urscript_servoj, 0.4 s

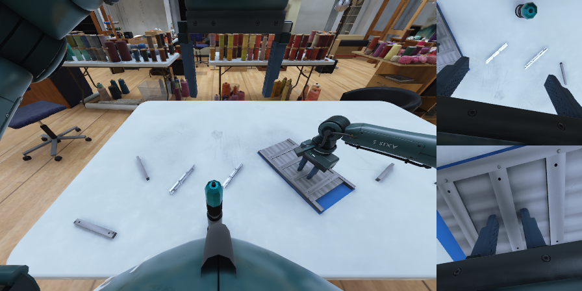R joints 86 61 -100 97 -94 77 -81, 464 -336 23, 0 0 -100, 89 46 0, 32. L joints 116 7 -68 84 -64 115 -92, 352 -19 387, 0 0 -100, 0 100 0, 110. Torso joints 302. Base. Head 0 42. Camera 113 0 477, 74 0 -67, 0 -100 0
servoj([1.4980, 1.0722, -1.7456, 1.6910, -1.6411, 1.3366, -1.4175]) # right
rq_move(180) # right
servoj([2.0260, 0.1208, -1.1914, 1.4673, -1.1197, 2.0095, -1.6039]) # left
rq_move(0) # left
set_torso([0.302])
set_base([0.000, 0.000, 0.0000])
set_head([0.0011, 0.7324])

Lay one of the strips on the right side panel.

servoj([1.5228, 1.0804, -1.7309, 1.7033, -1.6262, 1.3720, -1.4173]) # right
set_base([0.000, 0.000, -0.0004])
